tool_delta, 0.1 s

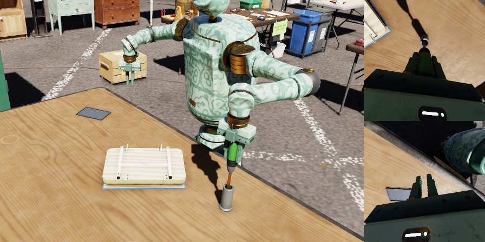R -233 718 1775, 0 100 1, 100 0 -4, 14. L 202 632 974, 0 100 0, 82 0 -57, 33. Base. Camera 849, 3 47 88, 100 -6 0

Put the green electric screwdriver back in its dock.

R500500500 L500501527500500500490 B500500500
